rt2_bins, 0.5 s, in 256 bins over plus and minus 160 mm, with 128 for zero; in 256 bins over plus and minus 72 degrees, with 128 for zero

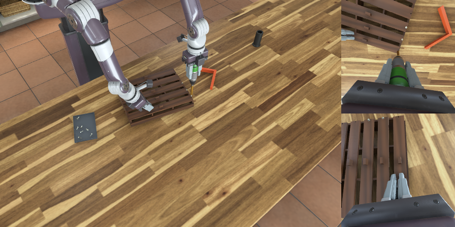R 497 53 65, 0 53 -85, 100 -1 0, 8. L 529 258 194, 0 0 -100, 1 100 0, 33. Base. Camera 1247 -292 1022, -54 33 -77, 51 86 1

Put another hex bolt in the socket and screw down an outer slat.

0 128 128 128 128 128 128 230 128 128 122 128 128 128 251 128 128 128
